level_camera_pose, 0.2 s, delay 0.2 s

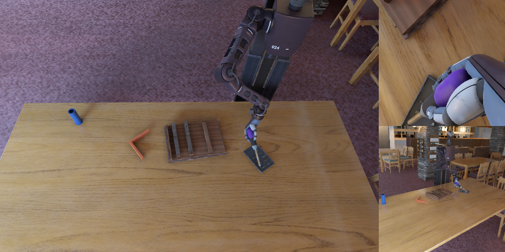R 356 1104 600, 12 36 -92, -46 85 27, 22, tips 13 23 104, 20 55 105, 6 59 105, -8 36 47, -18 35 43. Base. Camera 1180, 1 85 52, 100 -2 0
R589776400512536408454585527022t500500500i500500500m500500500r500500500l500500500 B500500500

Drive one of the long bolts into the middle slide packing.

R586773402511536407455585527007t502514496i499494498m499492497
